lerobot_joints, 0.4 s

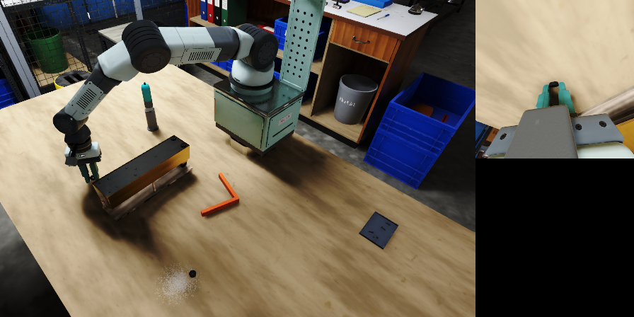R joints 8 73 -26 71 47 46 69, 560 -230 23, 6 11 -99, -87 50 0, 18. Camera 754 585 790, -55 -48 -68, -69 72 4
{"j1.pos": 8.0, "j2.pos": 72.9, "j3.pos": -26.1, "j4.pos": 71.0, "j5.pos": 46.8, "j6.pos": 46.3, "j7.pos": 68.7, "grip.pos": 19}

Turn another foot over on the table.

{"j1.pos": 2.4, "j2.pos": 75.4, "j3.pos": -31.2, "j4.pos": 68.6, "j5.pos": 43.1, "j6.pos": 47.1, "j7.pos": 76.7, "grip.pos": 15}
